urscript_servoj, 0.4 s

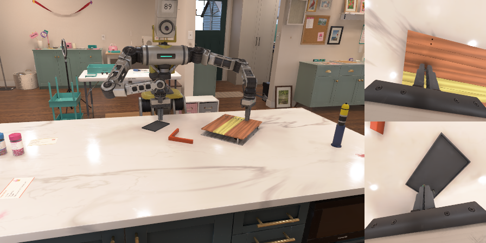R joints 50 30 -76 120 -124 99 77, 313 -72 39, 0 0 -100, 9 -100 0, 2. L joints 63 64 -73 82 -101 81 -119, 462 418 59, 1 0 -100, 69 -72 0, 7. Torso joints 386. Base. Camera 1789 -300 559, -91 22 -34, 23 97 2
servoj([0.8689, 0.5235, -1.3254, 2.0859, -2.1663, 1.7325, 1.3448]) # right
rq_move(251) # right
servoj([1.0932, 1.1196, -1.2699, 1.4312, -1.7566, 1.4079, -2.0828]) # left
rq_move(239) # left
set_torso([0.386])
set_base([0.000, 0.000, 0.0000])

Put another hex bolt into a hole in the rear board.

servoj([0.9867, 0.5233, -1.2799, 2.1198, -1.9741, 1.7100, 1.2563]) # right
rq_move(255) # right
servoj([1.0918, 1.1137, -1.2711, 1.4236, -1.7586, 1.4049, -2.0845]) # left
rq_move(206) # left
set_torso([0.387])
set_base([0.000, 0.000, 0.0003])
